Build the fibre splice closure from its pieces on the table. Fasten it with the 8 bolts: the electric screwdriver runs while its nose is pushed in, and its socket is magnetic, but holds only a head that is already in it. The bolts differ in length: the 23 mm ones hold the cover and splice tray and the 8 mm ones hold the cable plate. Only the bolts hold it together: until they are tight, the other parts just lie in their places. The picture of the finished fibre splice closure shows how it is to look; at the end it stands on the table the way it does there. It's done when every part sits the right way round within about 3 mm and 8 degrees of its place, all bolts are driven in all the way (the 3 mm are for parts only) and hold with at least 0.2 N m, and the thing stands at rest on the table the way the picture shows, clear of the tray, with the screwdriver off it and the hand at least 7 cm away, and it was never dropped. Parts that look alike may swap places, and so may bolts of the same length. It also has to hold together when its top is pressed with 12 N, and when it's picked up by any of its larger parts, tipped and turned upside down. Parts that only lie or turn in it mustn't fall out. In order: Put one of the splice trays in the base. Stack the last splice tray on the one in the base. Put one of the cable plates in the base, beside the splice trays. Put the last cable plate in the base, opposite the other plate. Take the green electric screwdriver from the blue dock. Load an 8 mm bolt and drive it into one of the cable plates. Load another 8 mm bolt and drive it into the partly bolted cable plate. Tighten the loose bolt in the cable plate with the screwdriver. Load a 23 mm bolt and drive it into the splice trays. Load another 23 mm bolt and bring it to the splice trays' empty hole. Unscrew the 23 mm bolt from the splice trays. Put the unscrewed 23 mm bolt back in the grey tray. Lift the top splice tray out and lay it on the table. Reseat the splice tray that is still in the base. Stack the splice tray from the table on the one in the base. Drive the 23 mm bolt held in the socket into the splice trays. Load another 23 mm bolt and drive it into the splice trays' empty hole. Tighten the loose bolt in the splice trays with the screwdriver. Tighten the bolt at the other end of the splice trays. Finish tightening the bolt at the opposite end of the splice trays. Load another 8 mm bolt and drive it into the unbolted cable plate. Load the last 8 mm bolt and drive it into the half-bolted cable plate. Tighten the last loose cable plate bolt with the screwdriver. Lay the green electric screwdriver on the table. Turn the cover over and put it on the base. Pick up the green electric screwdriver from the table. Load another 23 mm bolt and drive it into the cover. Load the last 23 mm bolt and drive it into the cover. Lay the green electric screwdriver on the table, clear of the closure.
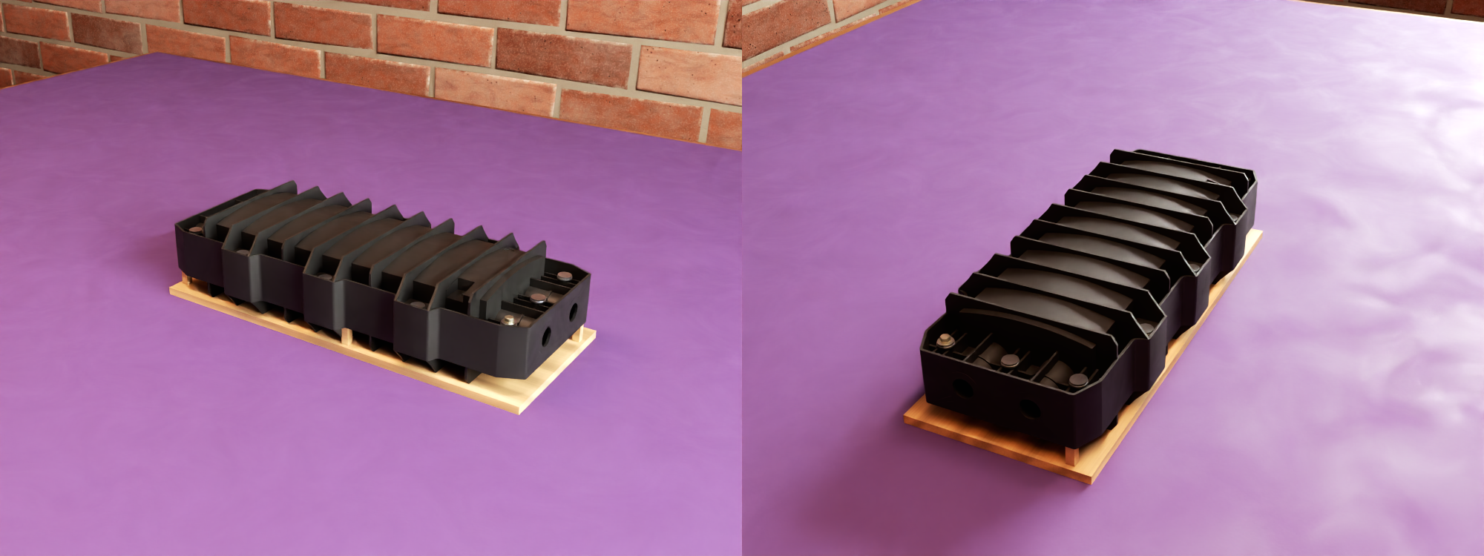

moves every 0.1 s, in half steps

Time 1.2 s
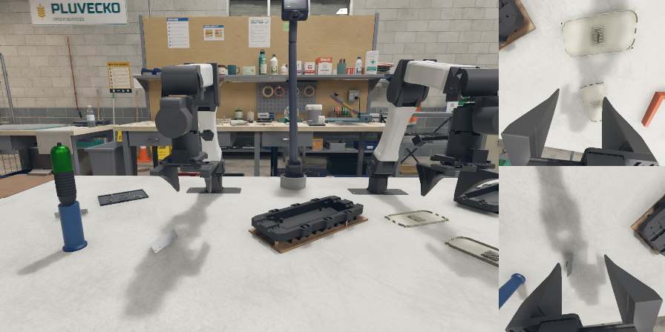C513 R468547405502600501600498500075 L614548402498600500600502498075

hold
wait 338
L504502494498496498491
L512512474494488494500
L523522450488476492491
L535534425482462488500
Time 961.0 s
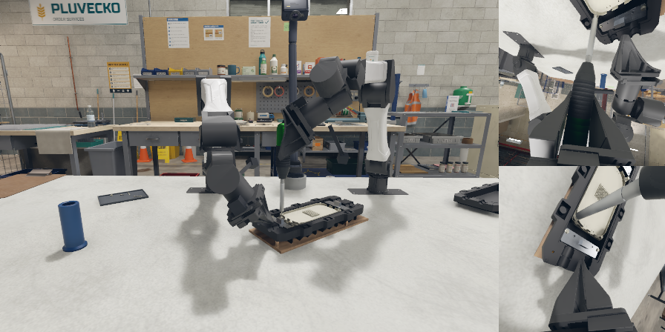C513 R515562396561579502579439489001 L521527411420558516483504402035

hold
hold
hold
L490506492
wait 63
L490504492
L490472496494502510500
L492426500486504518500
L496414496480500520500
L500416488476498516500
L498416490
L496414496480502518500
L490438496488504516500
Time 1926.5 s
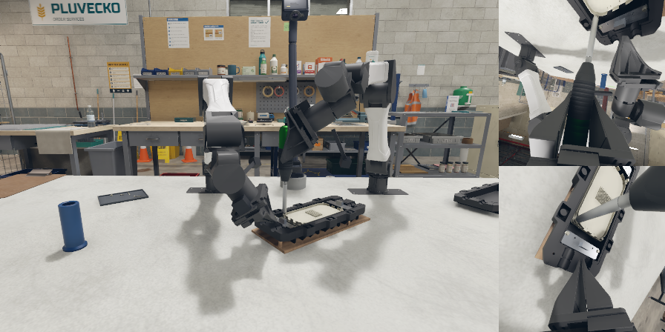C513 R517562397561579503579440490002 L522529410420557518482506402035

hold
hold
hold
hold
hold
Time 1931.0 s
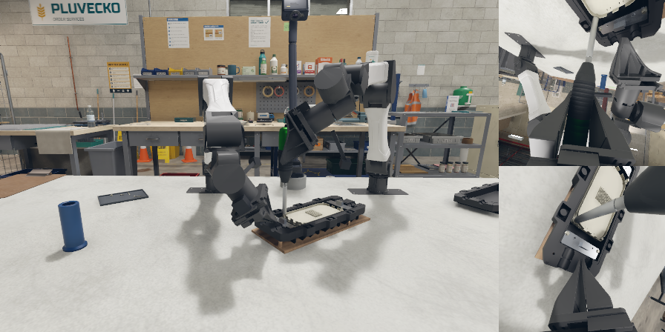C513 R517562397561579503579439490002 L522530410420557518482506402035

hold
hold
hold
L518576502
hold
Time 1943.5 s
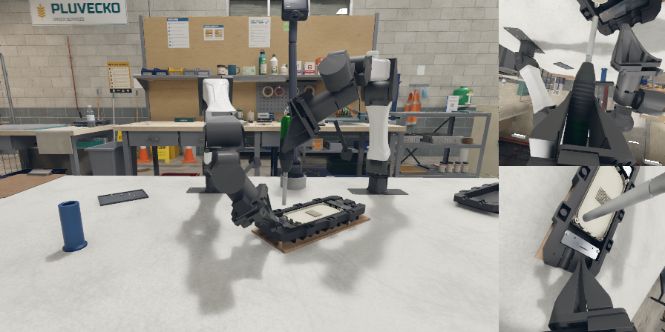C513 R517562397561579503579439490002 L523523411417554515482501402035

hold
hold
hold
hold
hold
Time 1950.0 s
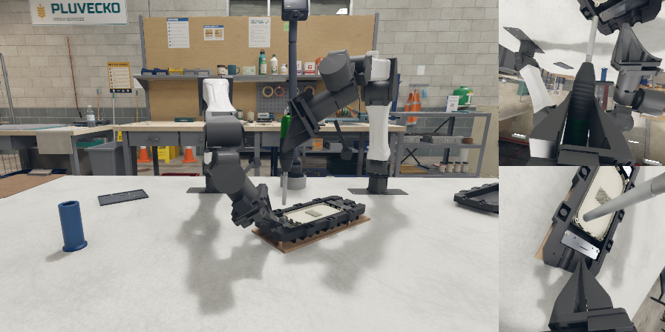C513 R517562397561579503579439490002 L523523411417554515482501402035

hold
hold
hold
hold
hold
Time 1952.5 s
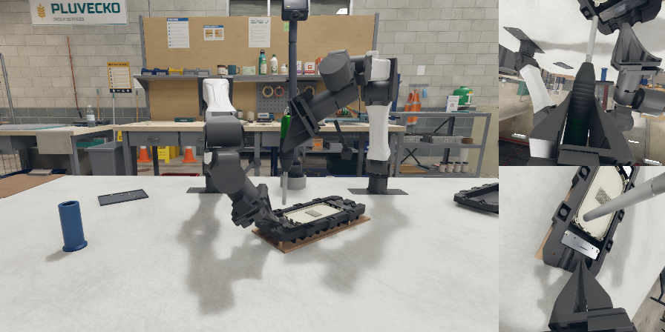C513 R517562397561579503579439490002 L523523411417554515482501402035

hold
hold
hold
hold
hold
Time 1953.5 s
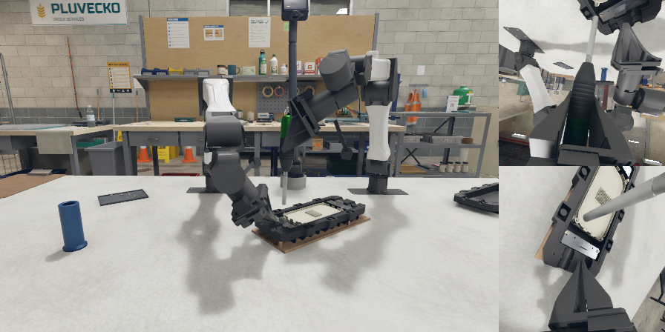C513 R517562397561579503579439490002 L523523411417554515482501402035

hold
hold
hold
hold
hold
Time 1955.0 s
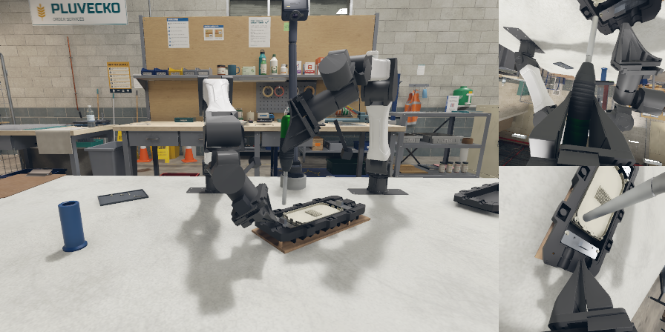C513 R517562397561579503579439490002 L523523411417554515482501402035

hold
hold
hold
hold
hold
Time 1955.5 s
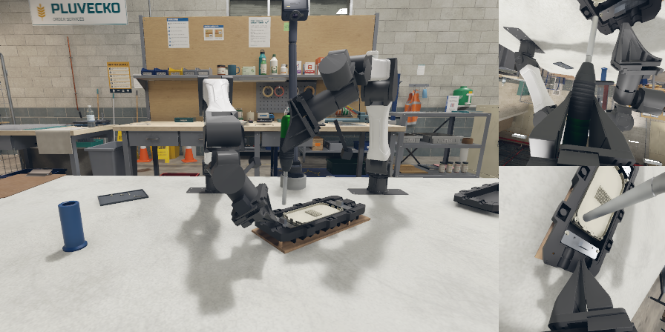C513 R517562397561579503579439490002 L523523411417554515482501402035

hold
hold
hold
hold
hold
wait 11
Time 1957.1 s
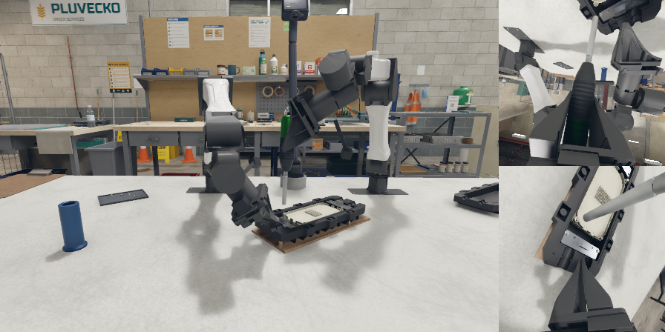C513 R517562397561579503579439490002 L523522411417554515482501402035

hold
hold
hold
hold
hold
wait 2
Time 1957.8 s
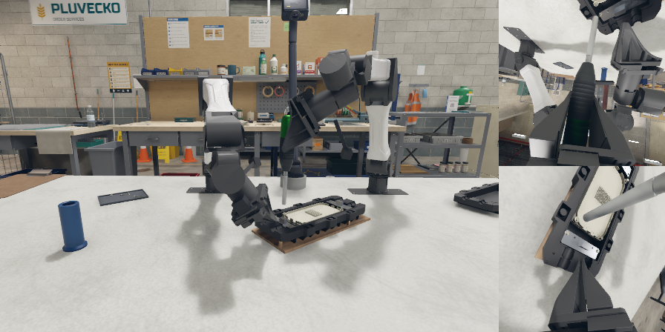C513 R517562397561579503579439490002 L523522412417554515482501402035

hold
hold
hold
hold
hold
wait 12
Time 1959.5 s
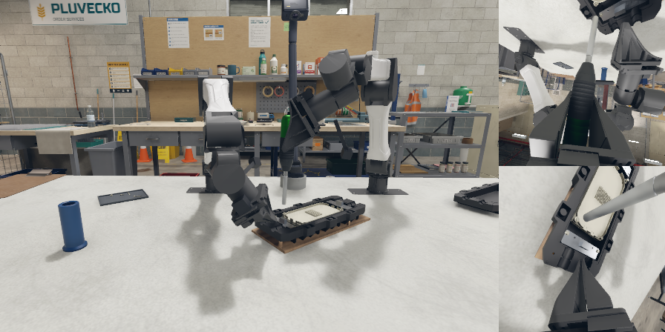C513 R517562397561579503579439490002 L523522412417554515482501402035

hold
hold
hold
hold
hold
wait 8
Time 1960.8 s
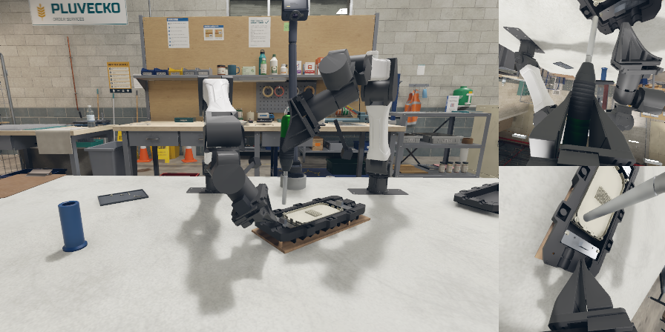C513 R517562397561579503579439490002 L523522412417554515482501402035

hold
hold
hold
hold
hold
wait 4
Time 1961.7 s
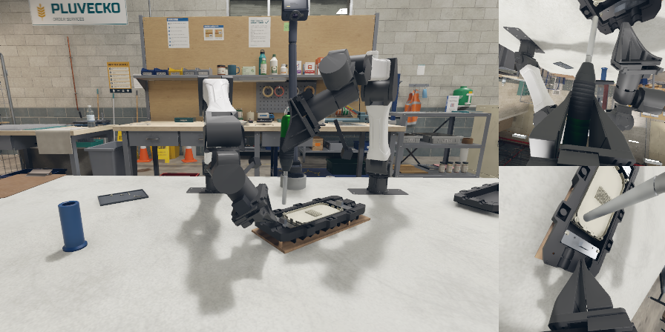C513 R517562397561579503579439490002 L523522412417554515482501402035

hold
hold
hold
hold
hold
hold
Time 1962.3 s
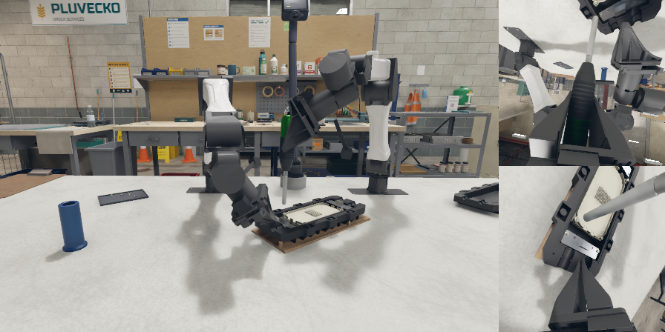C513 R517562397561579503579439490002 L523522412417554515482501402035

hold
hold
hold
hold
hold
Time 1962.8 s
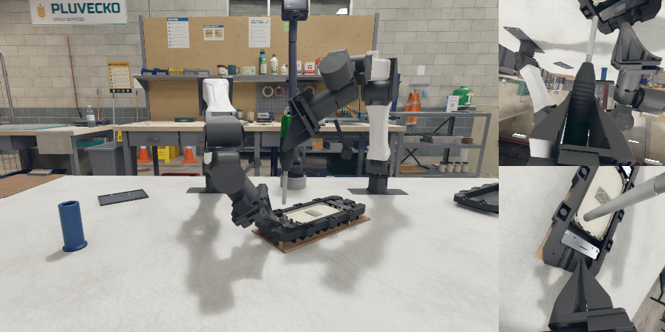C513 R517562397561579503579439490002 L523522412417554515482501402035

hold
hold
hold
hold
hold
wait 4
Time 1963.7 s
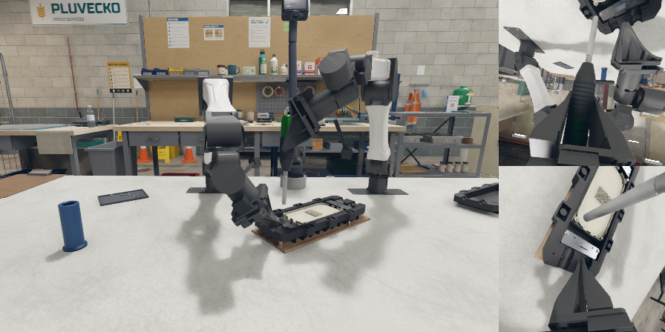C513 R517562397561579503579439490002 L523522412417554515482501402035

hold
hold
hold
hold
hold
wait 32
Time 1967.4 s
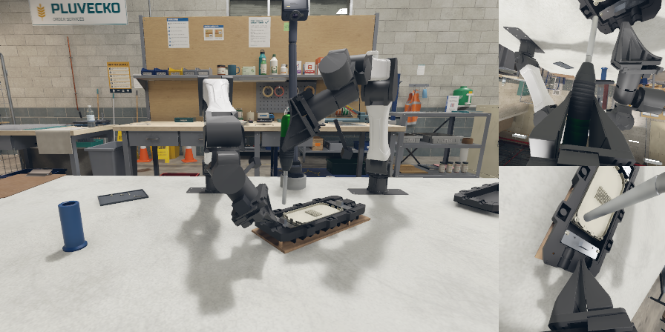C513 R517562397561579503579439490002 L523522412417554515482500402035

hold
hold
hold
hold
hold
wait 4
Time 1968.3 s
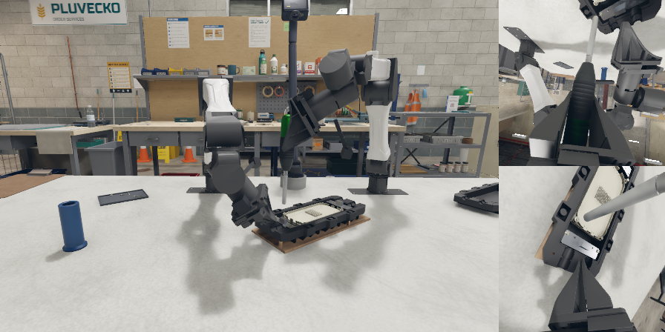C513 R517562397561579503579439490002 L523522412417554515482500402035

hold
hold
hold
hold
hold
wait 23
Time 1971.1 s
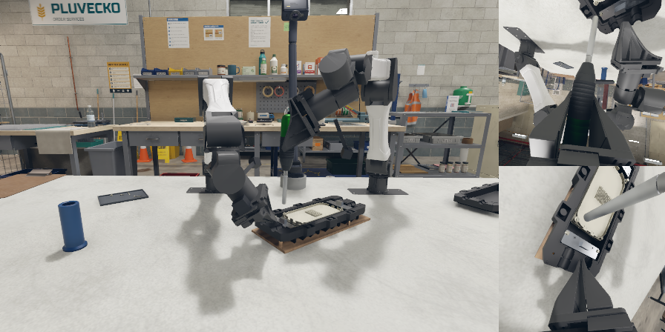C513 R517562397561579503579439490002 L523522412417554515482500402035

hold
hold
hold
hold
hold
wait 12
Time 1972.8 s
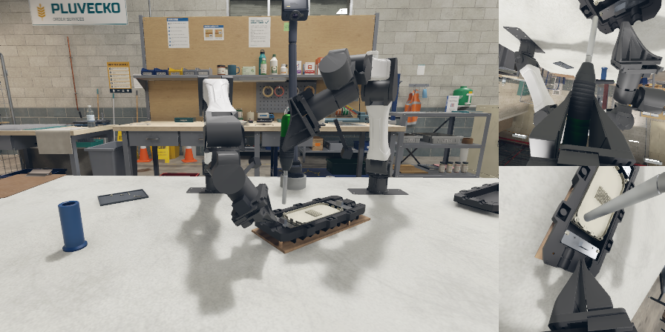C513 R517562397561579503579439490002 L523522412417554515482500402035

hold
hold
hold
hold
hold
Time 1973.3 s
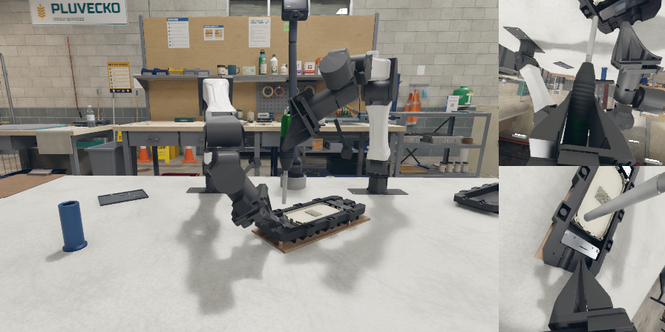C513 R517562397561579503579439490002 L523522412417554515482500402035

hold
hold
hold
hold
hold
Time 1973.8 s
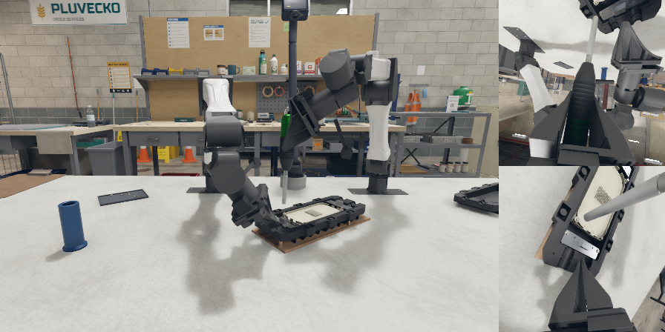C513 R517562397561579503579439490002 L523522412417554515482500402035

hold
hold
hold
hold
hold
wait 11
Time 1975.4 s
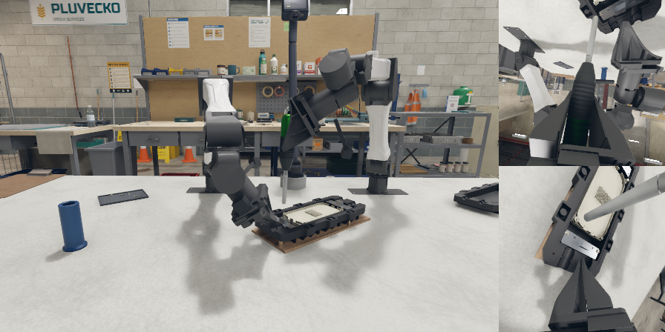C513 R517562397561579503579439490002 L523522412417554515482500402035

hold
hold
hold
hold
hold
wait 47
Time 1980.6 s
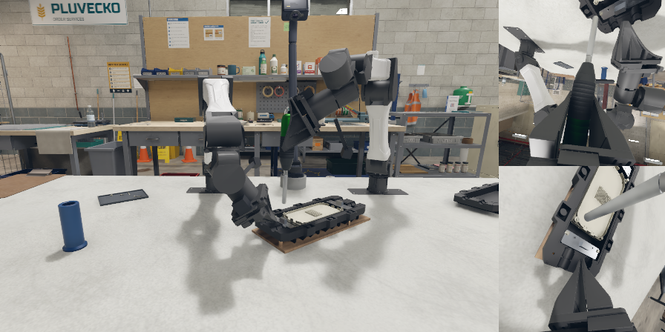C513 R517562397561579503579439490002 L523522412417554515482500402035

hold
hold
hold
hold
hold
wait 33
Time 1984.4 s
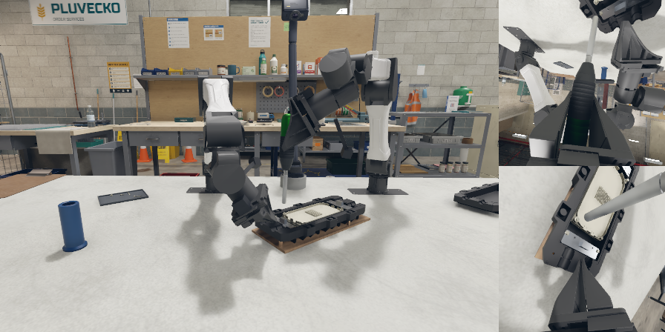C513 R517562397561579503579439490002 L523522412417554515482500402035

hold
hold
hold
hold
hold
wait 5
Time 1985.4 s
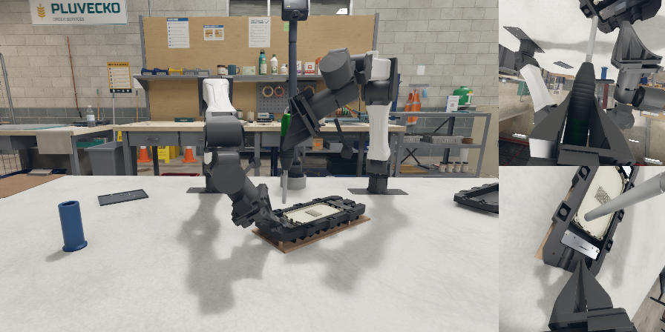C513 R517562397561579503579439490002 L523522412417554515482500402035

hold
hold
hold
hold
hold
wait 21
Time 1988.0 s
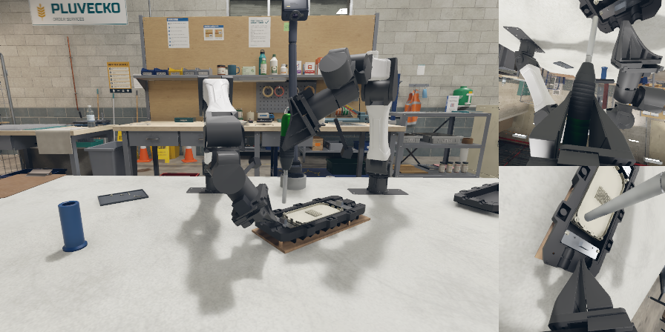C513 R517562397561579503579439490002 L523522412417554515482500402035

hold
hold
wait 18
R480554504504498518500 L496432506
R486514504502502510500 L506424512486510518500
R492474506504504502500 L522420520488512516500
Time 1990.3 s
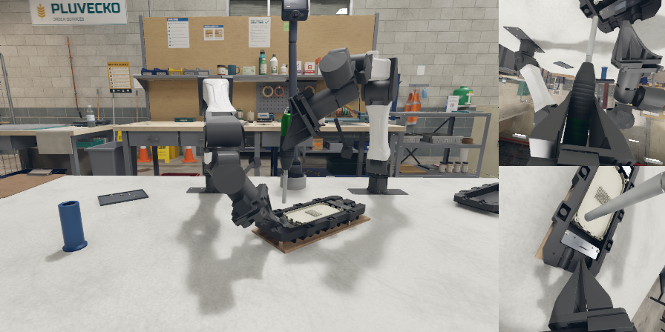C513 R517562397561579503579439490002 L523522412417554515482500402035

R502446510504504498500 L547430529492516514500
R516432514508504498500 L573438533494516512500
R534440515516504500500 L597436536494514514500
R556452511520506502500 L615438540494512514500
R584470514522504506500 L627446548
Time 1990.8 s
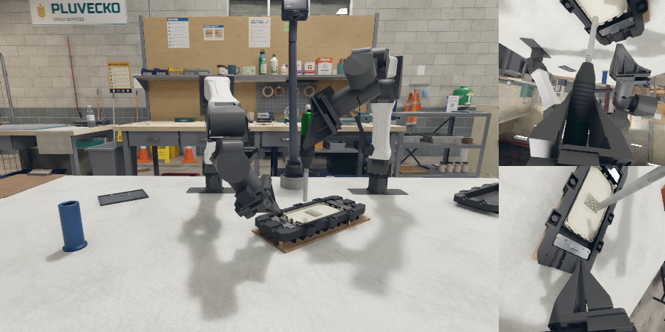C513 R520555397562578505578439487002 L536521413419556517480502402035

R606494522526502508500 L623454552496510516500
R621514530530502511500 L611462552496506518500
R627526536530500513500 L591468548494504520500
R623528540526500512500 L561474533488504522500
R615526538518498510500 L536478521484504524500
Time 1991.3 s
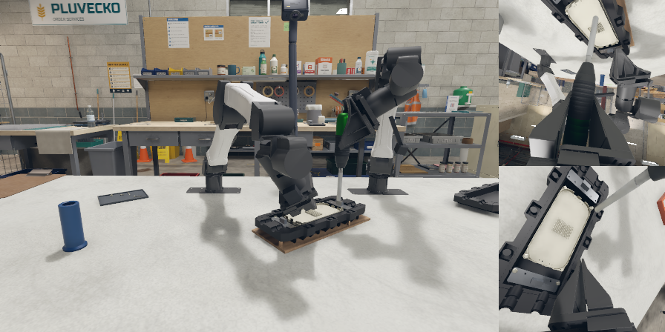C513 R544554402560578515580441485002 L559522417419556516483502402035

R600530526508498506500 L514484512484504522500
R578540513502498504500 L502486512
R548554505502500504500 L492482508486502518500
R524564498502502504500 L490474506484502516500
R510560494502502504500 L488466502
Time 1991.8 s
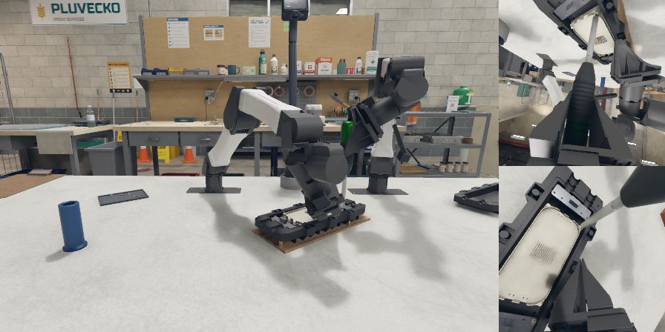C513 R556558406559578519581442486002 L562527420419556516483503401035

R500558496 L488462502486502516500
R496554500 L488462500
R496552500506502506500
R496546500
R496540498504502506500
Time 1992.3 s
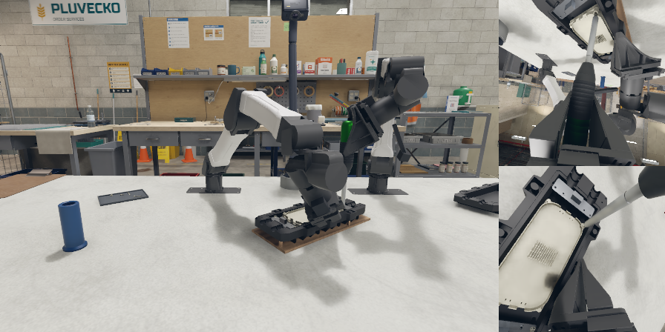C513 R556561407559578520581443486002 L562527420419556515483502401035

hold
R494540498504502508500
R490548498504502510500
R486558498504502514500
R482570498502502518500
R478576498502502520500
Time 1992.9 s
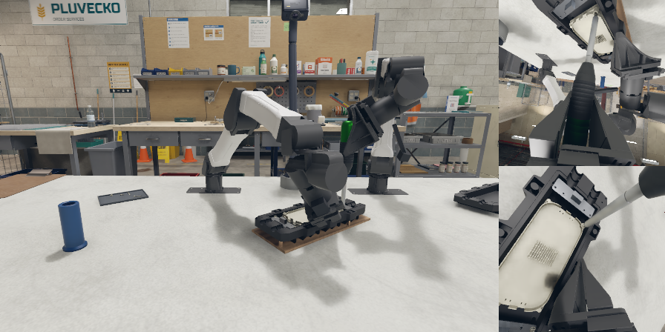C513 R556561407559578520581443486002 L562527420419556515483502401035

R478576496
hold
hold
R480574498
hold
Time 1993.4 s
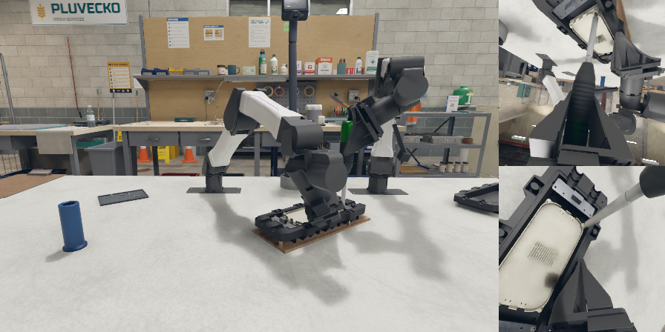C513 R556562407558579520581443486002 L562527420419556515483502401035

hold
hold
hold
hold
hold
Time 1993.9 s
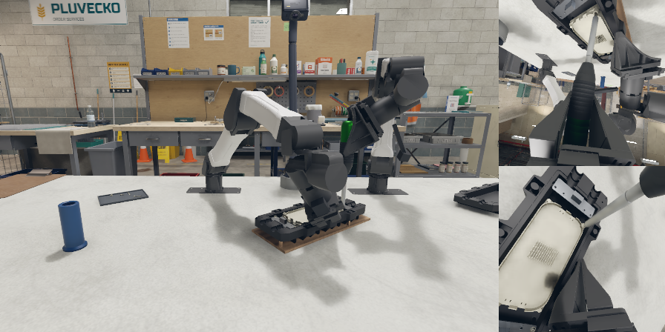C513 R556562407558579520581443486002 L562527420419556515483502401035

hold
hold
hold
hold
hold
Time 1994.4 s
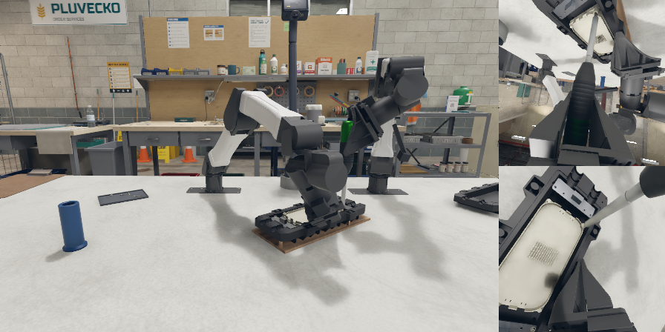C513 R556562407558579520581443486002 L562527420419556515483502401035

hold
hold
hold
hold
hold
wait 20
